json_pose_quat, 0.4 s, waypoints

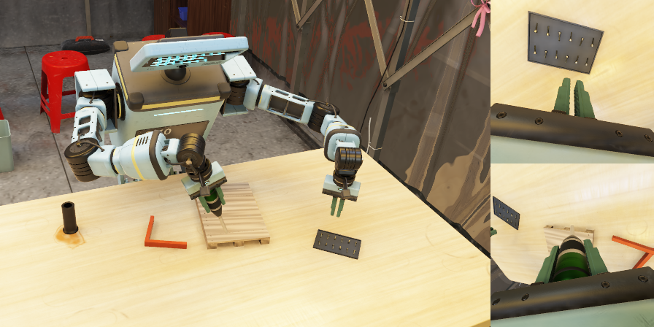R 570 -28 224, -1 37 -93, 0 -93 -37, 38. L 586 403 99, 0 0 -100, -67 -74 0, 9. Base. Camera 1686 -538 1150, -74 40 -54, 42 90 9
{"right": {"position": [0.570, -0.028, 0.224], "rotation": [0.188, -0.982, -0.001, 0.003], "gripper": 0.038}, "left": {"position": [0.586, 0.403, 0.099], "rotation": [0.001, 0.933, -0.359, 0.000], "gripper": 0.009}, "base": [0.000, 0.000, 0.000]}

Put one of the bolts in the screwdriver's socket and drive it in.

{"right": {"position": [0.569, -0.028, 0.227], "rotation": [0.186, -0.983, -0.001, -0.001], "gripper": 0.000}, "left": {"position": [0.584, 0.402, 0.101], "rotation": [0.001, 0.933, -0.359, 0.001]}, "base": [0.031, 0.008, 0.000]}
